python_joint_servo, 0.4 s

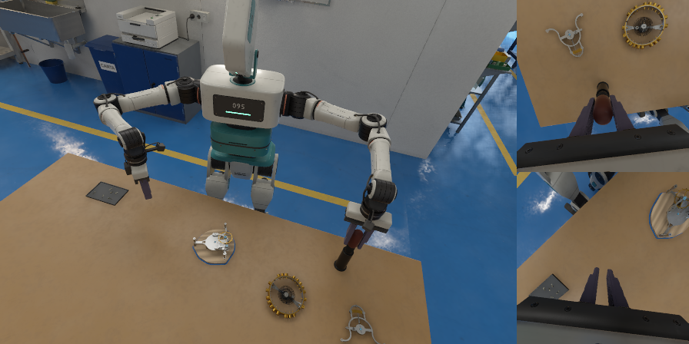R joints 81 59 -76 107 -92 97 -73, 440 -290 153, 0 1 -100, 86 52 0, 19. L joints 107 59 -113 68 -79 86 -4, 523 478 162, 0 0 -100, -20 -98 0, 35. Torso joints 330. Base. Camera 1089 166 954, -73 -5 -68, -13 99 7
right.servo_j([1.419, 1.032, -1.324, 1.873, -1.607, 1.701, -1.283])
right.gripper.move(0.019)
left.servo_j([1.864, 1.022, -1.964, 1.183, -1.377, 1.498, -0.078])
left.gripper.move(0.035)
torso.move(0.330)
base.move(0.000, 0.000, 0.000)

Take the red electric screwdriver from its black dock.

right.servo_j([1.405, 1.068, -1.321, 1.883, -1.612, 1.688, -1.206])
left.servo_j([1.891, 1.021, -1.954, 1.183, -1.379, 1.532, -0.076])
left.gripper.move(0.025)
